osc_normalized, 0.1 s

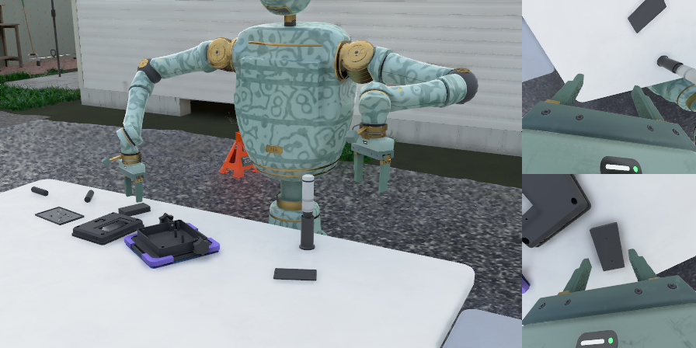R 287 -474 61, 0 0 -100, -38 -92 0, 68. L 353 397 264, 0 -1 -100, -50 -87 0, 87. Base. Camera 1789 910 742, -83 -48 -29, -50 86 -1

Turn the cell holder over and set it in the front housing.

[0.000, -0.002, -0.022, 0.000, 0.000, 0.000, -0.23, 0.000, 0.000, 0.000, 0.000, 0.000, 0.000, -0.57, 0.000, 0.000, 0.000]
